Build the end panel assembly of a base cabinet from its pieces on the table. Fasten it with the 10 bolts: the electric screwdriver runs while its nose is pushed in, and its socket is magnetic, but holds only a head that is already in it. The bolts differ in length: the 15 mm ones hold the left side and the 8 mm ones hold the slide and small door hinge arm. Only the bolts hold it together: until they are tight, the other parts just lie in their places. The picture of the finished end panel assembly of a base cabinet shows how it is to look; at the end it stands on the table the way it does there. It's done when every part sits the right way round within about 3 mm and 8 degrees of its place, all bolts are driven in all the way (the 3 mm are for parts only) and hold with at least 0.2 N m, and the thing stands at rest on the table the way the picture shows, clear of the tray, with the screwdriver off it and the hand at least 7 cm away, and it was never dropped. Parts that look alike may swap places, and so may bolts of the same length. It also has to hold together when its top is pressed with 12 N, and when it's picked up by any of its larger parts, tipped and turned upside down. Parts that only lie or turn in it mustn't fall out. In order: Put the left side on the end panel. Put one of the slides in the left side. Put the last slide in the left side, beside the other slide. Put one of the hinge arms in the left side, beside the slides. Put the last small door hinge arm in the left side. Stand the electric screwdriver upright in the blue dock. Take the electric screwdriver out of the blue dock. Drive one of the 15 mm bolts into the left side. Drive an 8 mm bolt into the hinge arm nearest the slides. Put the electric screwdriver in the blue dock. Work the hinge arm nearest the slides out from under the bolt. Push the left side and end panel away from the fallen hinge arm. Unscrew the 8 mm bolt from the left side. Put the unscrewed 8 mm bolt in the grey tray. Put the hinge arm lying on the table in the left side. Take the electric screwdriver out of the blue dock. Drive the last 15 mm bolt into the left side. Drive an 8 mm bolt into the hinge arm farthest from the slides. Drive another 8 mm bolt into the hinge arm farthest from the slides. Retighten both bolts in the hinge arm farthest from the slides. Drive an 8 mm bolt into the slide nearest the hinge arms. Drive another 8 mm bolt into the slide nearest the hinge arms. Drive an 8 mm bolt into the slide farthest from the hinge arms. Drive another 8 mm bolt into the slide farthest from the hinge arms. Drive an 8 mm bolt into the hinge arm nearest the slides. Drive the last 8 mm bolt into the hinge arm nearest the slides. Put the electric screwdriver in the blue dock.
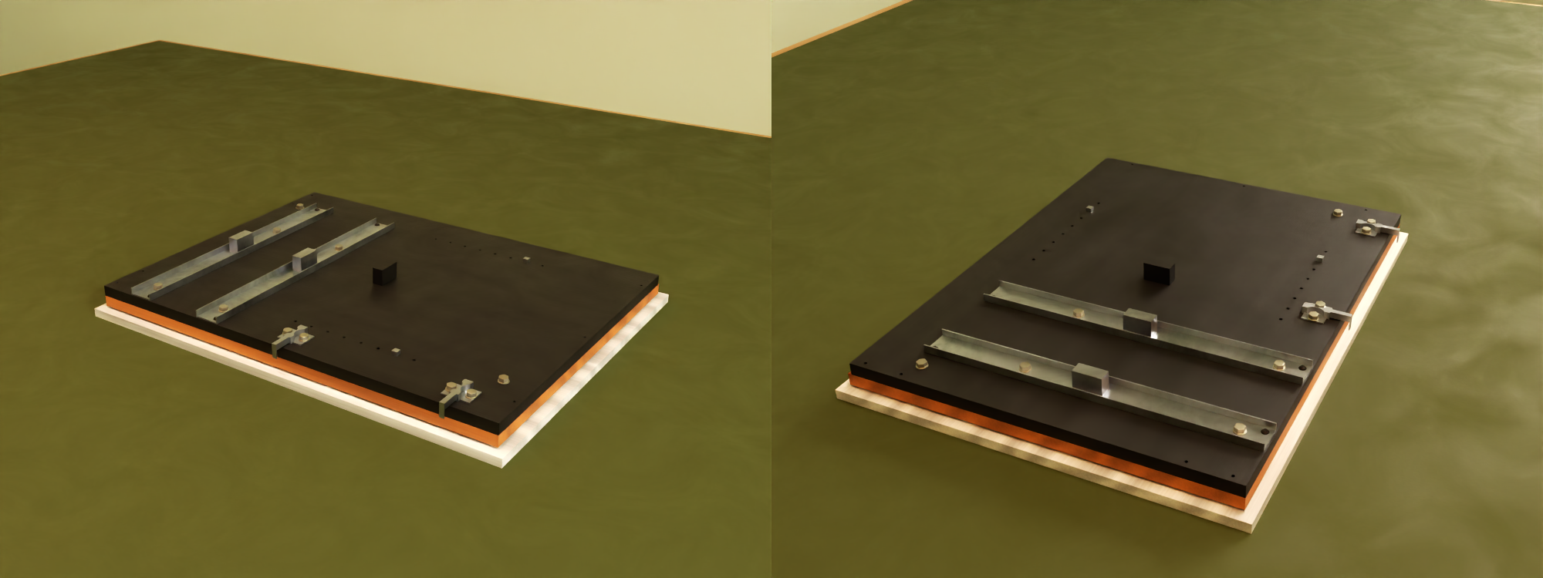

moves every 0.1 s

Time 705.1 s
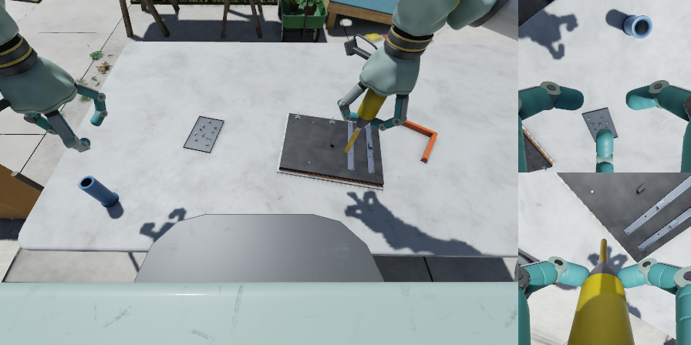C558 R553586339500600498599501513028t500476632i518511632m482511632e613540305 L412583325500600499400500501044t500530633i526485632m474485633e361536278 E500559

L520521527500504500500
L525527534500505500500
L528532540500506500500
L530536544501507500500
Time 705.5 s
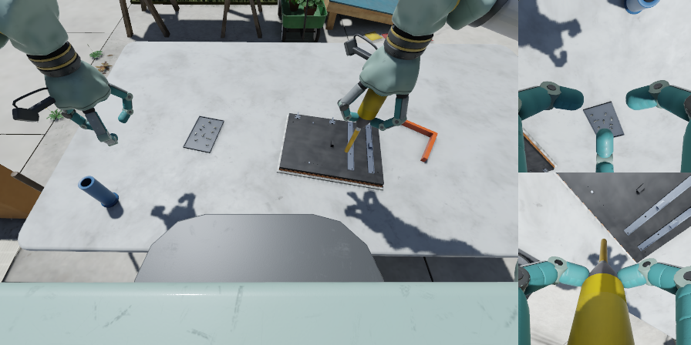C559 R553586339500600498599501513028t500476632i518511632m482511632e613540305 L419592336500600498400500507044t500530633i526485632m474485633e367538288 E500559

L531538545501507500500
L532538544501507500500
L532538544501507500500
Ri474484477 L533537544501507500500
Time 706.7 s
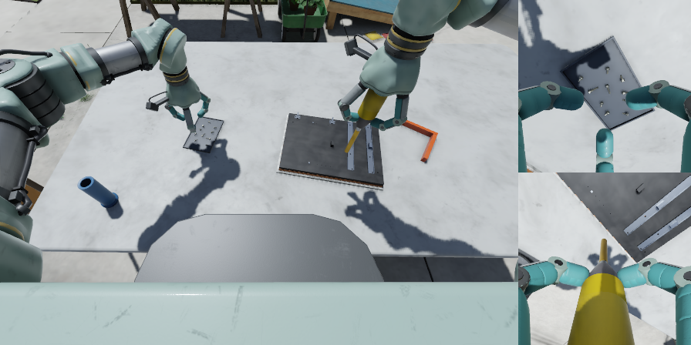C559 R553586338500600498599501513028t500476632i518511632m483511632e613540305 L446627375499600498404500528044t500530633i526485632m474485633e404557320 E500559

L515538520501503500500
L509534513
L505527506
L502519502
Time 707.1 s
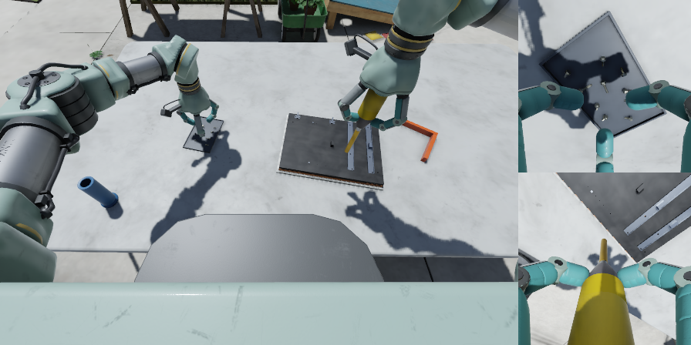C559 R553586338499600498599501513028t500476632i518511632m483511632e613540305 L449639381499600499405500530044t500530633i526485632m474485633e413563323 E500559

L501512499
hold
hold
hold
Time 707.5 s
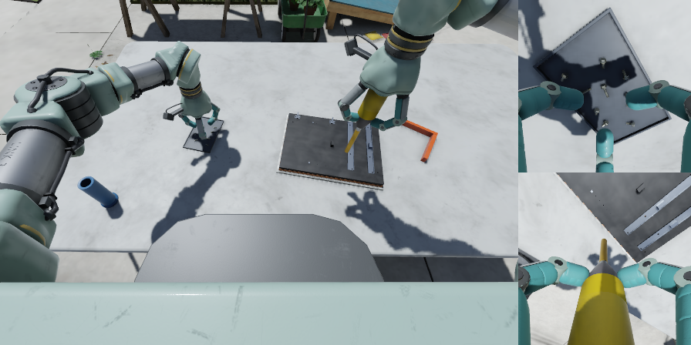C559 R553586338499600498599501513028t500476632i518511632m483511632e613540305 L450641381499600499405500530044t500530633i526485632m474485633e414565323 E500559

hold
hold
hold
hold
hold
Rm526485477
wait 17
Lt500498500i496502500m504502500
L499499499t500497500
L499500499t500493500i493504500m504502500
L499502498500501499500i496502500m504503500
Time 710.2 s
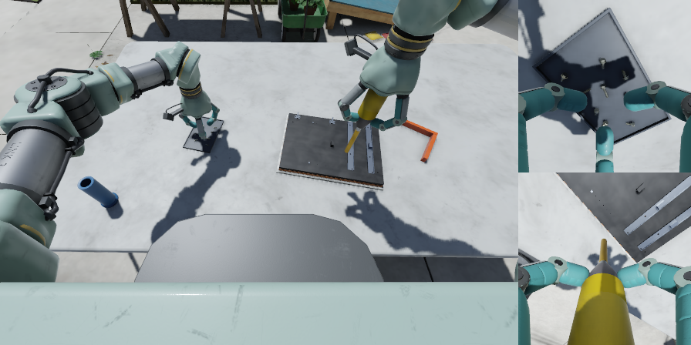C559 R553586338499600498599501513028t500476632i518511632m482511632e613540305 L450641381499600499405499530037t500527633i523487632m477487633e414566323 E500559

L499504498t500492500i493504500m508504500
L499505498t500490500i496502500m509505500
L499506498500501500500t500491500i496502500m505502500
L500506498500502500500t500498500i496502500m505503500
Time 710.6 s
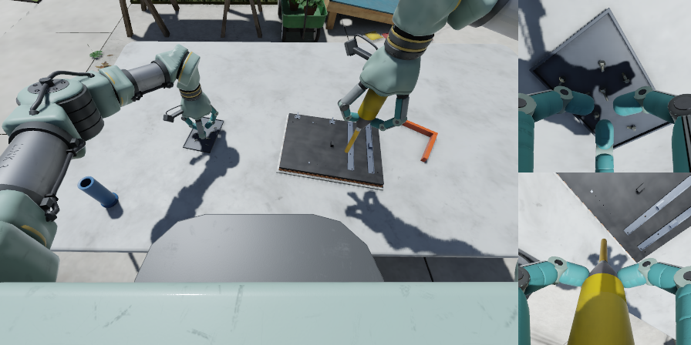C559 R553586338499600498599501513028t500476632i518511632m482511632e613540305 L450643381500600499405500531019t500516633i517490632m485491633e414567322 E500559

L500506498t500498500i496502500
L500506498t500501500i498501500m500501500
Ri474485477 L500506498t500495497i495503496m505503496
L499505499t500490494i488507492m512507491
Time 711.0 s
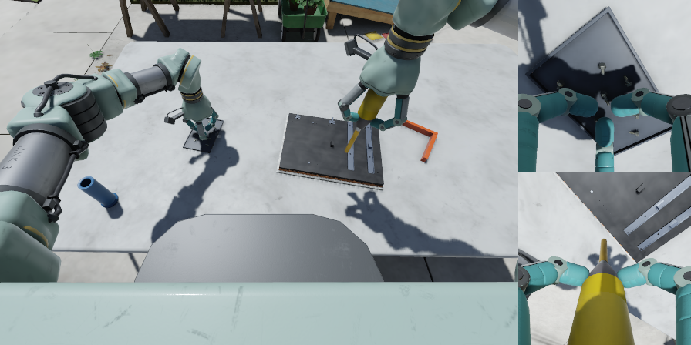C559 R553586338499600498599501513028t500476632i518511632m482511632e613540305 L450645381500600499405500532014t500515632i513492632m487493632e415568322 E500559

L499504499t500488492i485509489m516509488
Lt500492495i490506493m511506492
Lt500506504i504497505m495496505
hold
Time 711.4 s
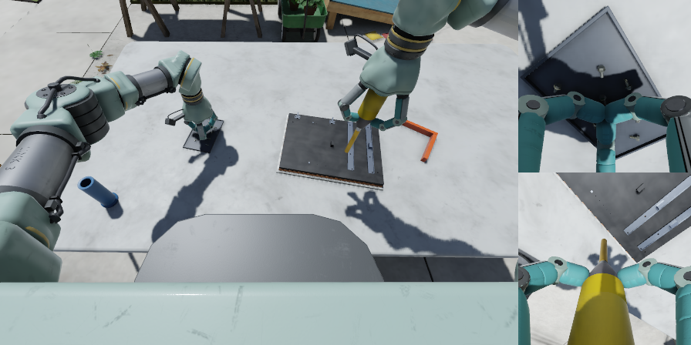C559 R553586338499600498599501513028t500476632i518511632m482511632e613540305 L450647381500600499405500532000t500508629i508496628m493497628e415569322 E500559

hold
hold
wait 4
L500499498
L500500498
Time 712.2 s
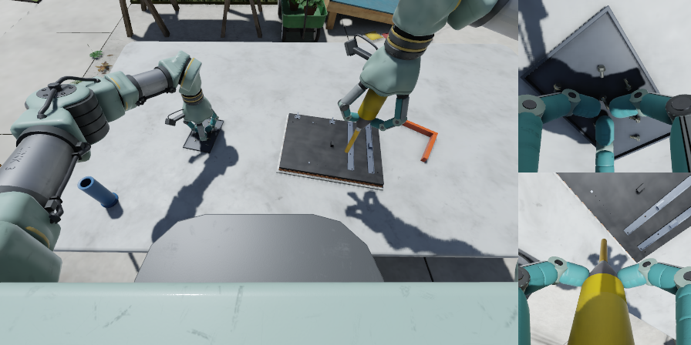C559 R553586338499600498599501513028t500476632i518511632m482511632e613540305 L450647381500600499405500532011t500514632i512493633m488493633e415569322 E500559

L500501498
L500502499
L500502499
L500502499
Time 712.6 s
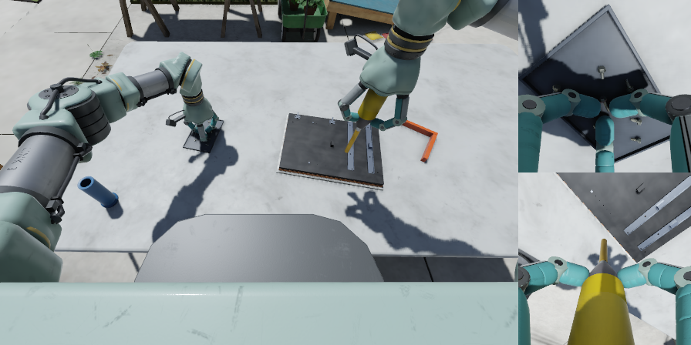C559 R553586338499600498599501513028t500476632i518511632m482511632e613540305 L450648381500600499405500532011t500514632i512493633m488493633e415569322 E500559

L500502498
L499502498
hold
L499501498i501499500
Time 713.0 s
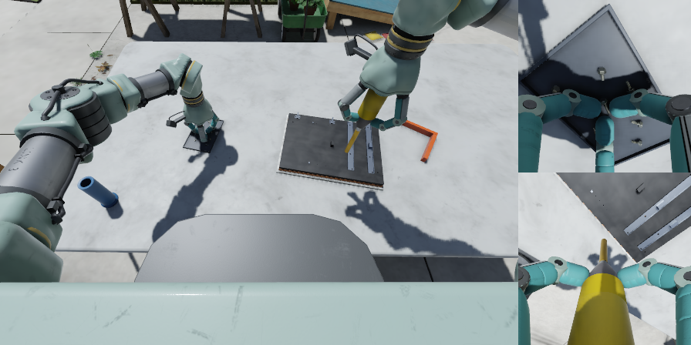C559 R553586338499600498599501513028t500476632i518511632m482511632e613540305 L450649381500600499405500532010t500514632i511494632m488493633e416570322 E500559

Ri474484477 L500498498
L500498499
hold
hold
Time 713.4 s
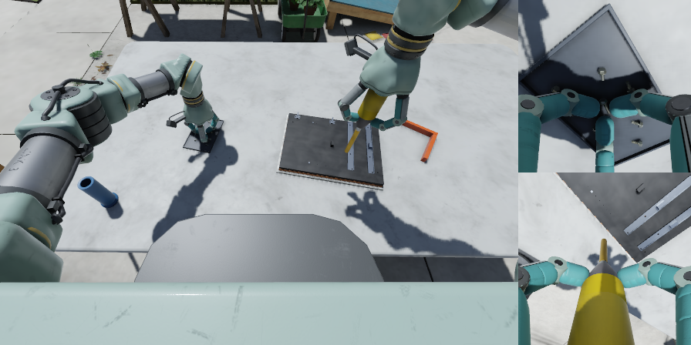C559 R553586338499600498599501513028t500476632i518511632m482511632e613540305 L450649381500600499405500532011t500514632i512493632m488493633e416570322 E500559

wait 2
L499498498
hold
Lt500495500i496502500m505502500
hold
Lt500495500i496503500m505503500
Lt500495500i496503500m505503500
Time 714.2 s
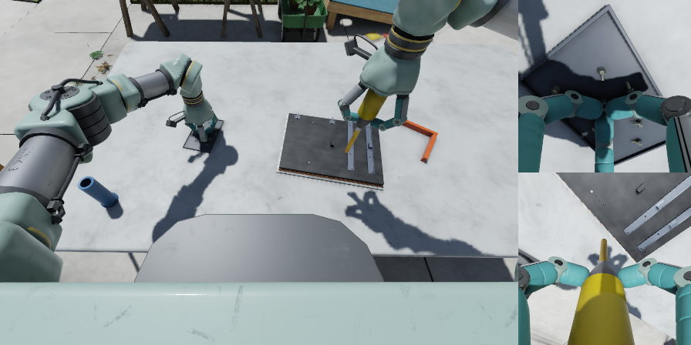C559 R553586338499600498599501513028t500476632i518511632m482511632e613540305 L450648381500600499405500532003t500510632i509495633m492495633e416570322 E500559

Lt500495500i496503500
Li495502500
Lt500499498i498501498m503502497
Lt500497497i495503495m505503495
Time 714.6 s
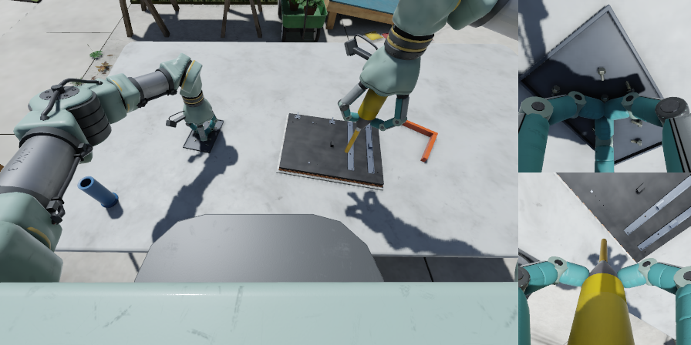C559 R553586338499600498599501513028t500476632i518511632m482511632e613540305 L450648381500600499405500532000t500507634i507496634m494496634e415570322 E500559

hold
Lt500495497i494503496m506504495
Lm506504496
hold
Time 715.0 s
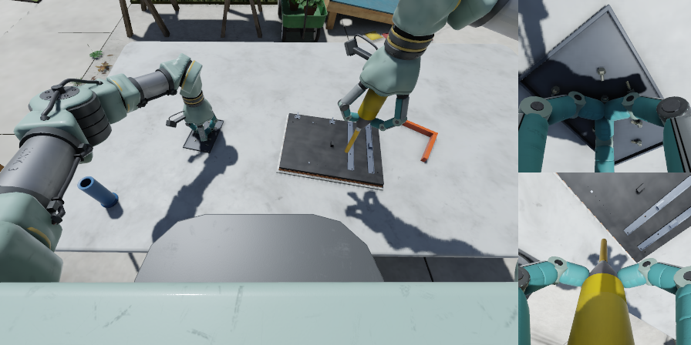C559 R553586338499600498599501513028t500476632i518511632m482511632e613540305 L450649381500600499405500532000t500507633i507496633m494496633e416570322 E500559

hold
hold
hold
Lt500496497
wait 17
R497497499
R493497500500502501500 L499497498
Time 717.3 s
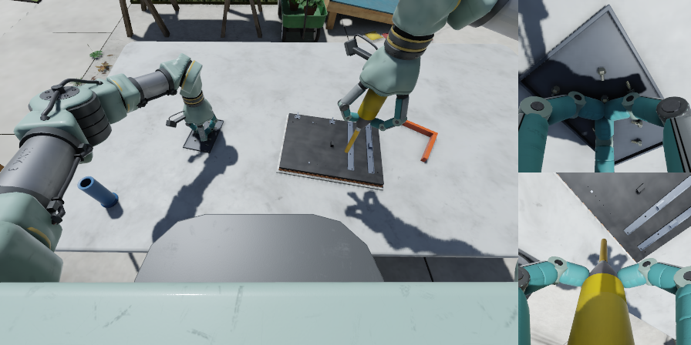C559 R553586338499600498599501512028t500476632i518511632m482511632e613540305 L450648381500600499405500532000t500507633i507496633m494496633e416570322 E500559

R486496503500504502500 L499494499
R476496506499506504500 L499490499
R465494510499509506500 L499483499
R454493512498511508500 L498476499
